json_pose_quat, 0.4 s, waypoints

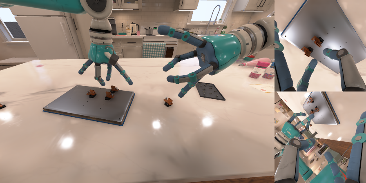R 389 -56 167, 1 88 -47, -99 -6 -14, 32, tips 0 -23 123, 94 0 111, 0 23 123, -96 0 108. L 461 151 100, 4 13 -99, -99 11 -3, 22, tips 0 17 124, 96 0 108, 0 -18 123, -96 0 109. Base. Camera 166 7 256, 83 7 -56, 8 -100 0
{"right": {"position": [0.389, -0.056, 0.167], "rotation": [0.392, -0.650, 0.560, 0.332], "gripper": 0.032, "thumb": [0.000, -0.023, 0.123], "index": [0.094, 0.000, 0.111], "middle": [0.000, 0.023, 0.123], "ring": [-0.096, 0.000, 0.108]}, "left": {"position": [0.461, 0.151, 0.100], "rotation": [0.059, -0.667, 0.742, 0.035], "gripper": 0.022, "thumb": [0.000, 0.017, 0.124], "index": [0.096, 0.000, 0.108], "middle": [0.000, -0.018, 0.123], "ring": [-0.096, 0.000, 0.109]}, "base": [0.000, 0.000, 0.000]}

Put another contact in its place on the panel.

{"right": {"position": [0.390, -0.054, 0.168], "rotation": [0.391, -0.651, 0.559, 0.333], "gripper": 0.033, "index": [0.097, 0.000, 0.108], "middle": [0.000, 0.024, 0.123]}, "left": {"position": [0.461, 0.153, 0.101], "rotation": [0.058, -0.668, 0.741, 0.036], "thumb": [0.000, 0.018, 0.124]}, "base": [0.000, 0.000, 0.003]}
